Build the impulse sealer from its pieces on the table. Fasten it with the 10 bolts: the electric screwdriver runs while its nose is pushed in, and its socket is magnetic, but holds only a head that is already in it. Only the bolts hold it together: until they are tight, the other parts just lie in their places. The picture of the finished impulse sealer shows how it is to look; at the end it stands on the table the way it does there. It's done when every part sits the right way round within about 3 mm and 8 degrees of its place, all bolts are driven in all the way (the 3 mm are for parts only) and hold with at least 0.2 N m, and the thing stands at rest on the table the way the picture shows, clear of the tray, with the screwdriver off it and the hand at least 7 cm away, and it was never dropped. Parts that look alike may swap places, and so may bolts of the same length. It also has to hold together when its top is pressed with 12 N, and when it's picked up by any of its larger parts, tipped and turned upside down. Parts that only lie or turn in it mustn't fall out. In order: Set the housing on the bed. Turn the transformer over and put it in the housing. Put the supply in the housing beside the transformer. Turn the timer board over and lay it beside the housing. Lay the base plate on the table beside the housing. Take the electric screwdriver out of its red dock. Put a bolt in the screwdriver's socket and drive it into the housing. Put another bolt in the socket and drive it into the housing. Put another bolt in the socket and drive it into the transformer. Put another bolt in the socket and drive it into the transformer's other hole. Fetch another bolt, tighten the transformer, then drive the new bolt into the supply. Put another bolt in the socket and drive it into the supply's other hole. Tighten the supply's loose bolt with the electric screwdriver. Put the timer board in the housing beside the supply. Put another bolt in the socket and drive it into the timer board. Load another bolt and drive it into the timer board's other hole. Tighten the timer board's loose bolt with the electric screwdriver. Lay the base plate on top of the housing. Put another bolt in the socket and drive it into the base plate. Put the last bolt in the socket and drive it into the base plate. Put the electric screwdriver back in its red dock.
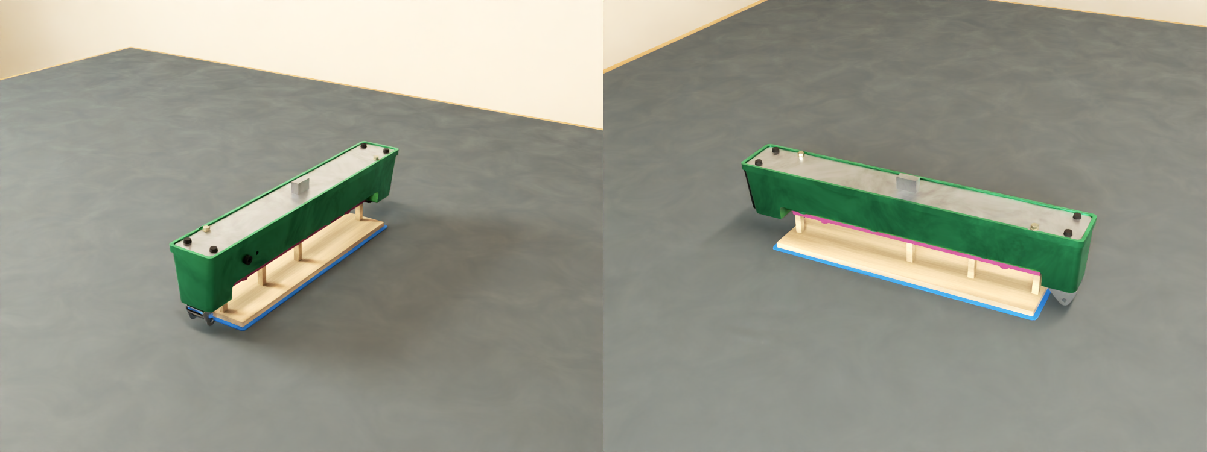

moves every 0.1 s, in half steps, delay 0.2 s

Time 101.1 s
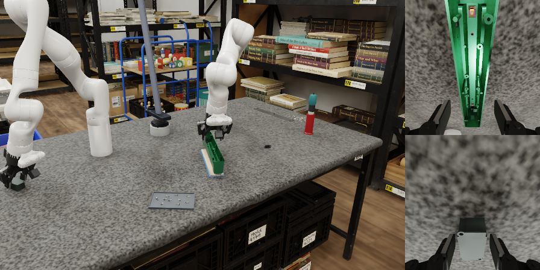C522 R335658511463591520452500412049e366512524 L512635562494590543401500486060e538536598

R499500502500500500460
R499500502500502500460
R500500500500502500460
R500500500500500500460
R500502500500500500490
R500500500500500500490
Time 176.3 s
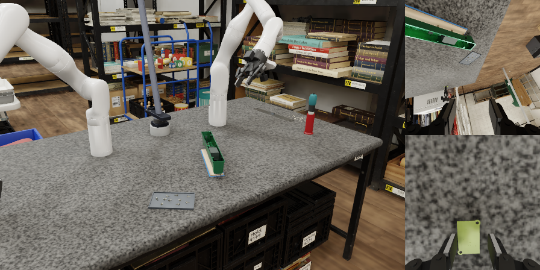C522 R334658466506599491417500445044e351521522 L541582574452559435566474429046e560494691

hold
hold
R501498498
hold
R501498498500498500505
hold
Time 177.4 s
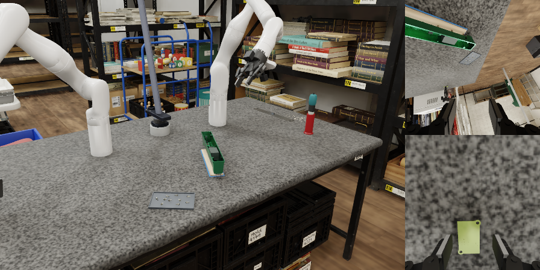C522 R334658466506599491417500444056e351521522 L541582574452559435566474429046e560494691

hold
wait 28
R500500500500500500503
R500502500500500500503
R502502501500500500495
R504504502
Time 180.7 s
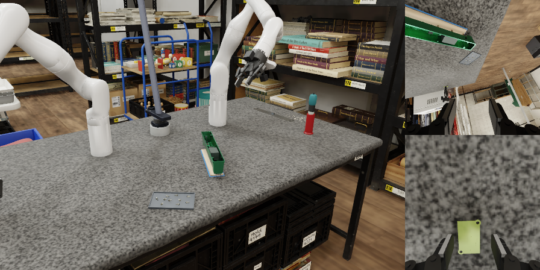C522 R334658466506599491417500444052e351521522 L541582574452559435566474429046e560494691

R504504502500498500496
R504506502
R504506502498498499500
R504506502
hold
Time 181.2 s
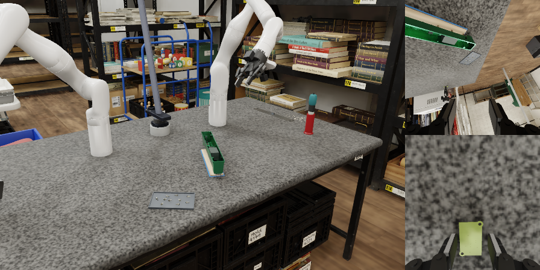C522 R334659466506599491418500443044e351521521 L541582574452559435566474429046e560494691

hold
R500500500500500500503
R500500500500500500503
R500500500500500500503
R500500500500500500503
R500500500500500500496
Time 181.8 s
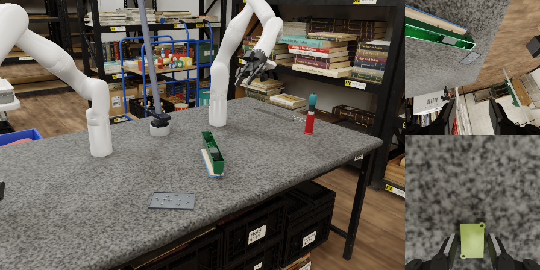C522 R335660467506599490418500443047e350521522 L541582574452559435566474429046e560494691

hold
hold
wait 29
R500500500500500500460
R500500500500500500460
R500500500500500500460
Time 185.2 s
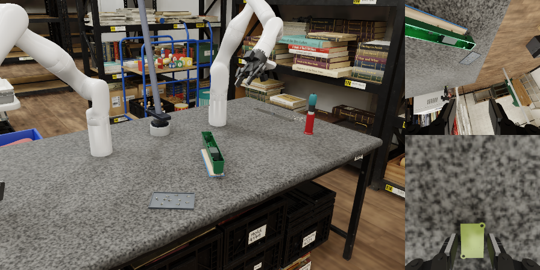C522 R335660467506599490418500443042e350521522 L541582574452559435566474429046e560494691

R500500500500500500470
hold
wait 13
R500494500
R500482500
R507466503501500498500
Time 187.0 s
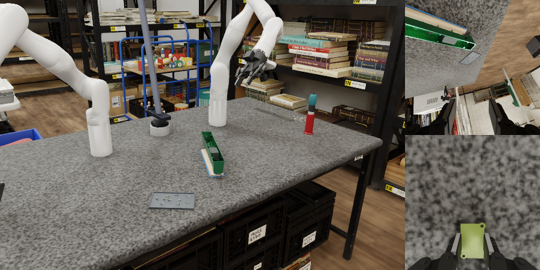C522 R335660467506599490418500443029e350521522 L541582574452559435566474429046e560494691

R522458509502498494500
R545458523505496489500
R569468537508492481500
R585474545507490477500
R591478548508490475500
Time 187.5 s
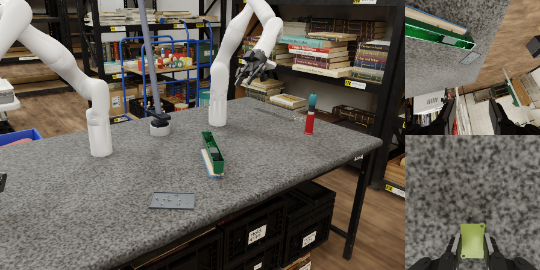C522 R340652469510599492419504442029e352516526 L541582574452559435566474429046e560494691

R591476548508492475500
R591476548510490476500
R591474548508490475500
R593474548509490473500
R591474548509492473500
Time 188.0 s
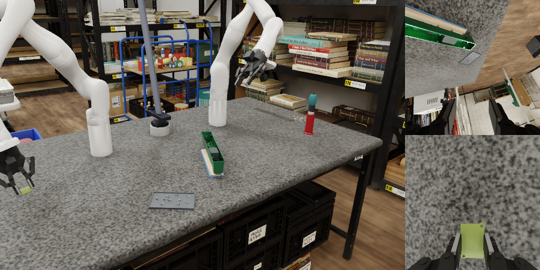C522 R363645481531595501427524436029e352512533 L541582574452559435566474429046e560494691

R593478548511490474500
R591478548508490475500
R591476548508492475500
R589474547508492475500
R588474549508490475500
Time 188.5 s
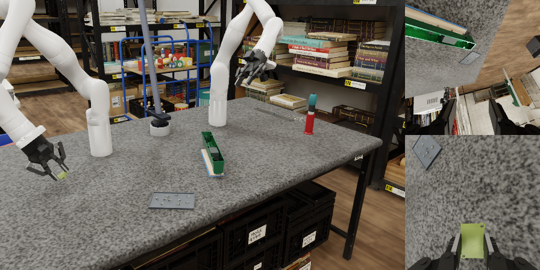C522 R387639494550586512441544433029e351510536 L541582574452559435566474429046e560494691

R590476550509490473500
R590478550511492474500
R591478548510492476500
R593476548508490475500
R590474550508490475500
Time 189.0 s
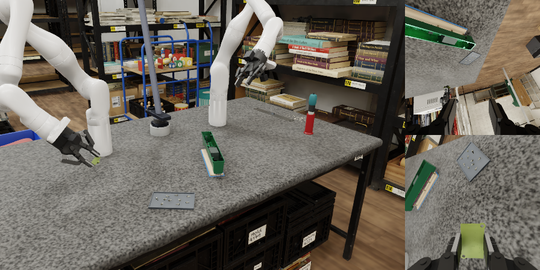C522 R411632507567571522458561433029e349512534 L541582574452559435566474429046e560494691

R588474549508492475500
R587476546508492475500
R589476547508492475500
R588476549508492475500 L498502499497500501500
R590476550508492475500 L494506500496502500500
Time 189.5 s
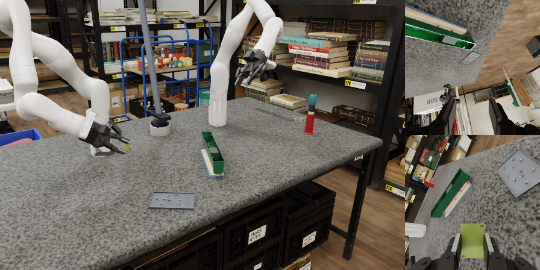C522 R435626520578553533478573435029e348517528 L541582574452559435566474429046e560494691

R591474548508492475500 L486512497490506503505
R589472547508492475500 L475520492483512504500
R586474544507492477500 L469530487478516506504
R578478541506492479500 L462536487474518507500
R573482538506494479500 L460536488473518508500
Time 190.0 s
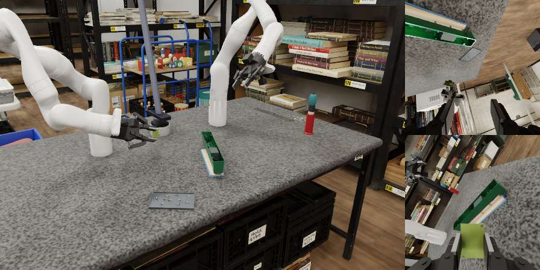C522 R459619533584532544501580440029e349529514 L538584573448553433563470428051e569498691

R571482538506494479500 L457538489471520508500e652636477
R571480538506494479500 L458540487471520508500
R575480539506494479500e546574445 L456540486470520509503
R580480541506494479500 L454542486468522509500
R580478541506492479500 L458542485468520509504
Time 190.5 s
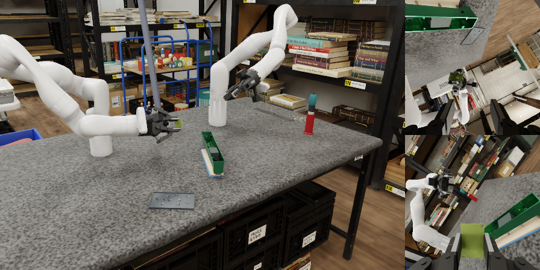C522 R479613544585513552521581446029e355548499 L527594569433532433552455427050e607529685

R572480536508494481500 L462536487473518508500
R557486530506496485500 L469528492481514505500
R540492518504498491500 L479520494486510503500
R522496509502498494500 L486512497493506501500
L496504498497502501500
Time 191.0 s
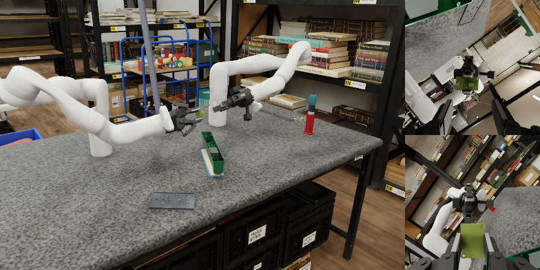C522 R498608554582495557538579453029e371568487 L517604565420510440543441432054e625568672

R502502501
hold
R500500500 L500500500
hold
hold
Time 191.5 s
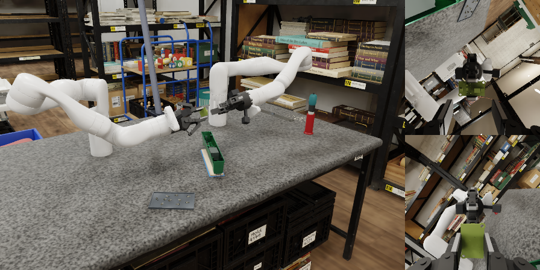C522 R501607555581492558540579454029e374571486 L515605565419507442542439433054e625573670

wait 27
L495502496497502501500
L482504486494504504500
L472506480493504506500
L466506478496504505500
L470504479
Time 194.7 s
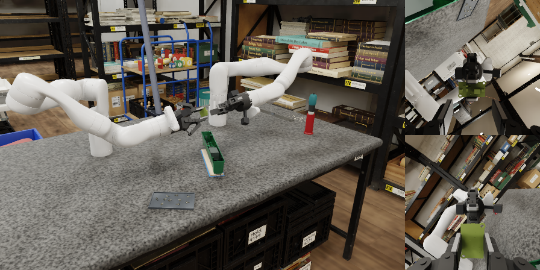C522 R501607555581492558540579454029e374571486 L514606564418505443542438434054e626576667

L471500482
L478500485
L484500491
L493500495
hold
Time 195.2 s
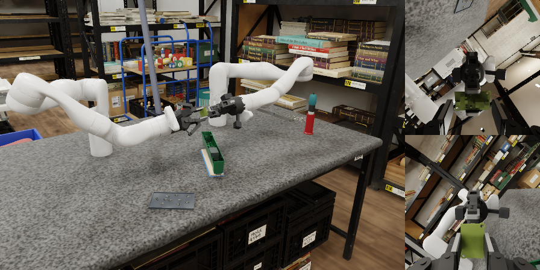C522 R501607555581492558540579454029e374571486 L506607559417502445542438434054e624584658

hold
hold
L500500500500500500460
L500500500500500500460
L500500500500500500460
hold
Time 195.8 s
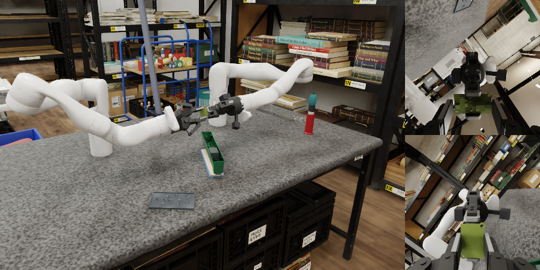C522 R501607555581492558540579454029e374571486 L505607558417502445542438434054e624585657

L498500499500500500490
L498500499500500500490
L500500500500500500490
hold
hold
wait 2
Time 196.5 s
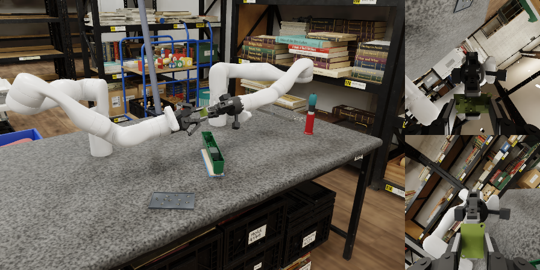C522 R501607555581492558540579454029e374571486 L505607558417502445542438434046e624585657

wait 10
R500500500500500500507
hold
R497500497500500500515
R487500490
R469504476
R446506463
R436506455 L502502501501500498500
R437506457 L503506503502498494500
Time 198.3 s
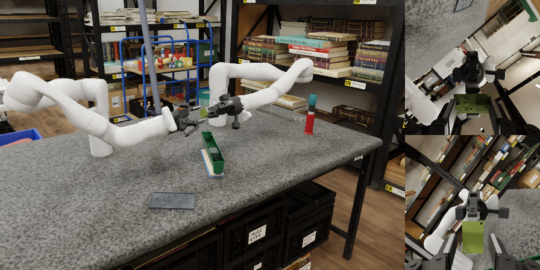C522 R498607553581492558540579454045e371569487 L505607558417502445542438434046e624585657

R449506466 L507514509508498490500
R465504475 L513524516516498483500
R479502487 L521534522521496474500
R493500495 L526544526526496467500
L528548531530496465500
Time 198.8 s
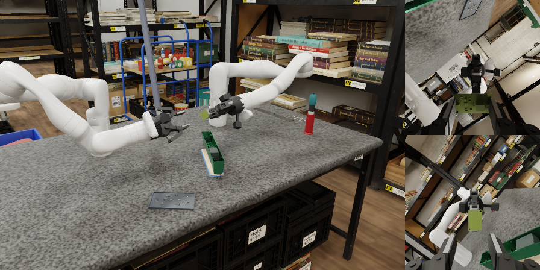C522 R483609543582493557540579453045e359564492 L506610560418512444538439431046e624575659

L528548531530496463500
L528548533532494463500
R500500500 L528548531532494463500
L531548530531494461500
L531548530531496461500
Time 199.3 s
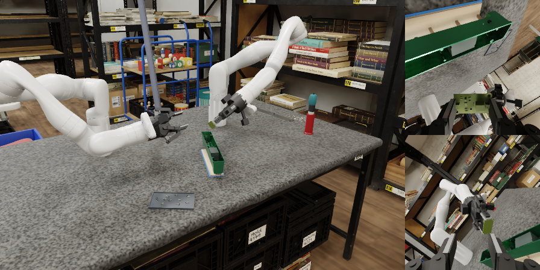C522 R483609542581492558540579454045e359563492 L514622568430550449525449417046e606534658

L528546531530496463500
L528542531530496465500
L527540528530496465500
L525538528529496466500
L524538525526496467500
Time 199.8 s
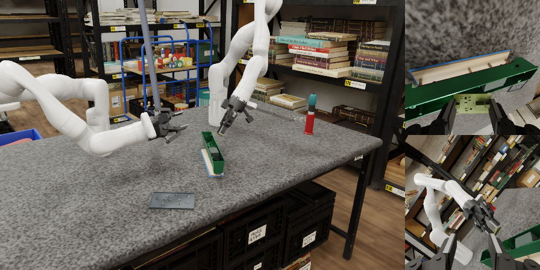C522 R483609542581492558540579454045e359563492 L522635576454581464515467407046e571506649

L525540528526496467500
L525540528526496467500
L524538527525496469500
L522536526525496471500
L520536525524498473500
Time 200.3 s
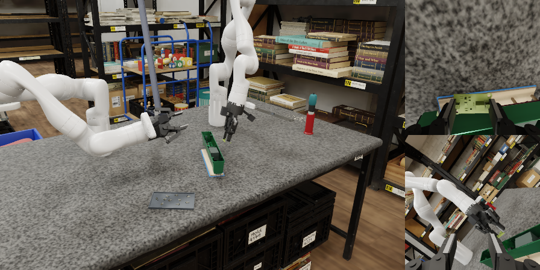C522 R483609542581492558540579454045e359563492 L529645583480596483513486402046e542501638

L515528517517500479500
L509518510510500485500
hold
hold
hold
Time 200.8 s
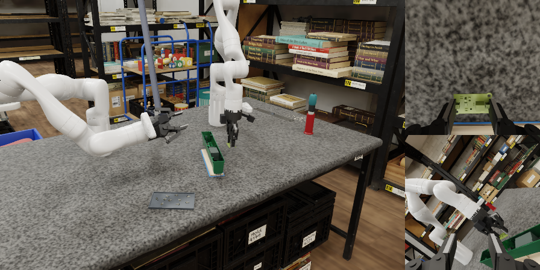C522 R483609542581492558540579454045e359563492 L533652588499600499514499401046e525504628

L500502500502500501500
hold
hold
hold
hold
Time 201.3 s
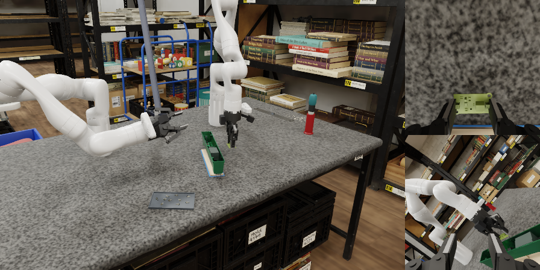C522 R483609542581492558540579454045e359563492 L534652588500600500514500401046e524505628

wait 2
L500504500
L500514500499500502500
L499526502499502502500
L499534502498502504500
L498534499
L500526500
